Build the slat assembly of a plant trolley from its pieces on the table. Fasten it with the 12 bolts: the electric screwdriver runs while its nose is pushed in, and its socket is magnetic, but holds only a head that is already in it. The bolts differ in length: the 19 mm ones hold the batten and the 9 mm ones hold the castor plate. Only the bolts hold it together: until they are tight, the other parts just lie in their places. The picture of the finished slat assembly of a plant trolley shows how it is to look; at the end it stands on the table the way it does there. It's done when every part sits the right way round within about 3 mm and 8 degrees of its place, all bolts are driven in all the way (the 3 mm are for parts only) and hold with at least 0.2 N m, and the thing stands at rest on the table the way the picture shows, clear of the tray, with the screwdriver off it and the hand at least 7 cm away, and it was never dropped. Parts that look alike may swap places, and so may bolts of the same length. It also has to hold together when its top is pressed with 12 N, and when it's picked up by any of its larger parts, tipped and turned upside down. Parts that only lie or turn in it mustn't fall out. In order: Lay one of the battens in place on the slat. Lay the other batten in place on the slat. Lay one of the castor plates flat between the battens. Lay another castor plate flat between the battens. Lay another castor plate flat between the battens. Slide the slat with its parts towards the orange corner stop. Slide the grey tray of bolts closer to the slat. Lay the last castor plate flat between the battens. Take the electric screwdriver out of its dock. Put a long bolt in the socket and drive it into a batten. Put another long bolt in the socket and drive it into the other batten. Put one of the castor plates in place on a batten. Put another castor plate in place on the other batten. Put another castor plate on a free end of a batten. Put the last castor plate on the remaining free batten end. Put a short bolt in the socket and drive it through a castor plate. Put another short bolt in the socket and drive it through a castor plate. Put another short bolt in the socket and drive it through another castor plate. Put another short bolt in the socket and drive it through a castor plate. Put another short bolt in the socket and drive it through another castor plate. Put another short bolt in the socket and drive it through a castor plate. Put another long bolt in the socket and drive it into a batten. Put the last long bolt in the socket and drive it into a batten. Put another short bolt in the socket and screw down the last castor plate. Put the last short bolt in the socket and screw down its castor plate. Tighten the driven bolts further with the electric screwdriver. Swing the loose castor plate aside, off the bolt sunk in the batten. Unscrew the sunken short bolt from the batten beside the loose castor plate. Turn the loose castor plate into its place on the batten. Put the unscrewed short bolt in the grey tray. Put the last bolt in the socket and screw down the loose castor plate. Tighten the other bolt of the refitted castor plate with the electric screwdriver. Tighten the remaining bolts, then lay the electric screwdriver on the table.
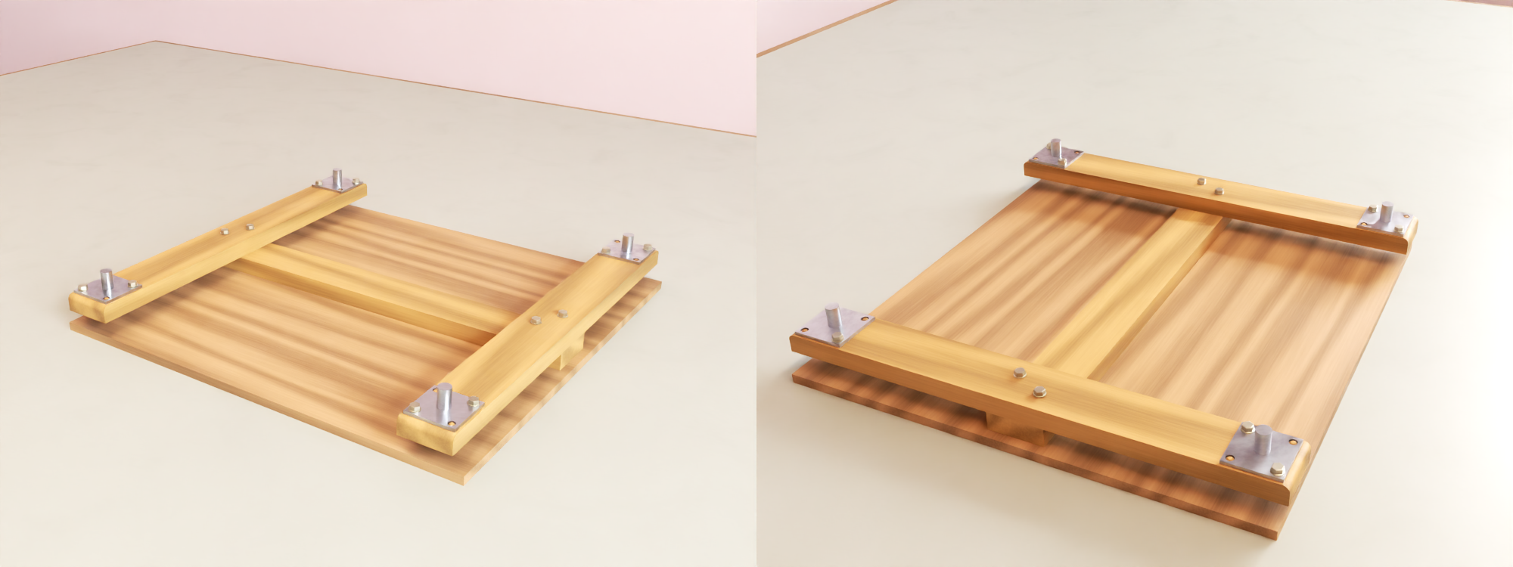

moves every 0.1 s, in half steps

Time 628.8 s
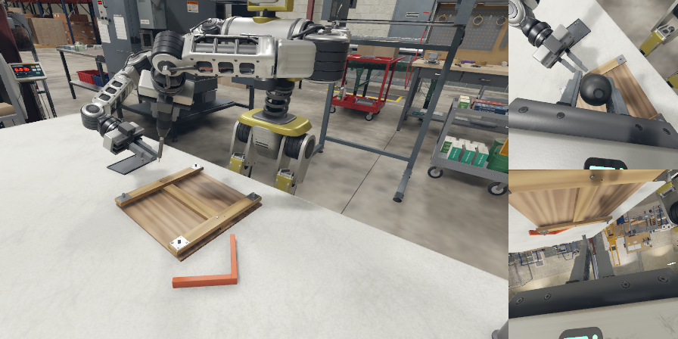C530 R431591425584545470533501594013e400542507 L446557416470574560595524518036e534516385

R467512546462470542503 L491510518494500491500
R468516548459462547500 L484518530490500486500
R470516549457456551495 L478524540487500483500
R468518551458452549500e486472541 L472526549485500479500
R467518553461448549500 L472530553484500476500
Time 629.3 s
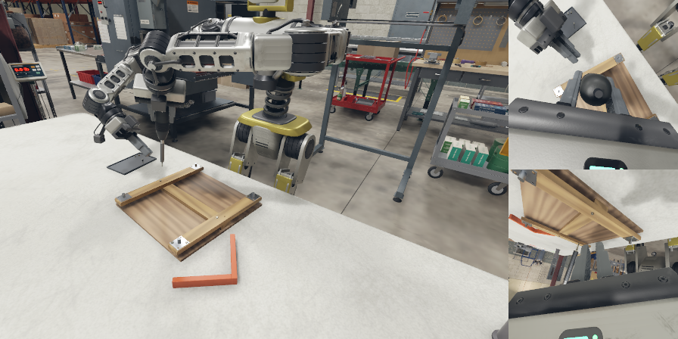C530 R423595437569569476489542590011e397536518 L441562424481583552598513516036e523513390

R471518555466446547500 L474534550483500478500
R472518553469444547500 L479534538487500483500e445490536
R470522552472440546500e497482536 L487532525491500488500
R469526554475436544500 L492532514
R469530554481434542500 L497530505e490512508
